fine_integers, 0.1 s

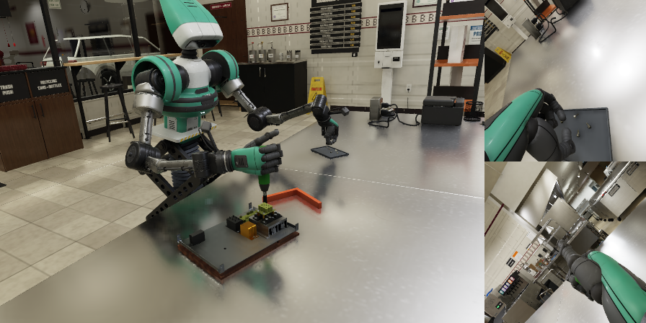R 636 -343 212, 49 87 6, 86 -50 12, 0, tips 66 95 80, 22 46 77, 5 44 76, -11 41 75, -29 45 75. L 581 275 36, 0 -1 -100, -7 -100 1, 4, tips 17 -33 106, 18 -62 108, 6 -43 74, -10 -40 66, -21 -39 59. Base. Camera 1034 -1159 484, -51 80 -32, 85 52 -6
63568,-34250,21181,-15003,-9924,-16971,0,6552,9510,8012,2187,4575,7703,470,4381,7618,-1135,4128,7471,-2866,4461,7504,58061,27450,3630,31316,-1061,-12,440,1745,-3309,10603,1802,-6168,10784,640,-4331,7403,-973,-3988,6578,-2136,-3855,5919,0,0,0

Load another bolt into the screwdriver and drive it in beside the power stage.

63528,-34345,21474,-15040,-9965,-16946,0,6447,9523,8043,2215,4648,7435,473,4477,7296,-1153,4227,7243,-2879,4479,7404,58050,27464,3648,31316,-1061,-6,413,1748,-3291,10606,1798,-6176,10781,637,-4322,7402,-976,-3980,6577,-2108,-3860,5843,2,-17,-2
